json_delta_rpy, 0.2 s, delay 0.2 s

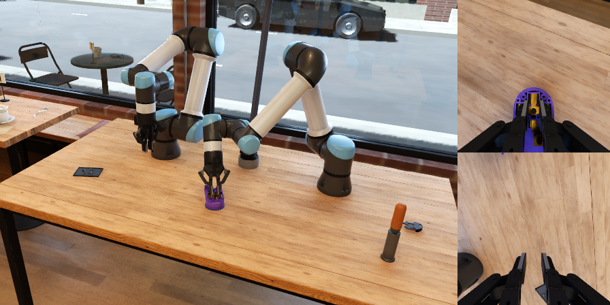R 384 -325 961, 1 0 -100, 97 -23 1, 24. L 396 -19 834, 43 25 -87, 47 -88 -2, 16. Camera 1699 484 1664, -85 -30 -43, -35 94 4

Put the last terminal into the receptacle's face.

{"left": {"position": {"x": 0.4, "y": 0.0, "z": -2.5}, "grip": 0.11}}
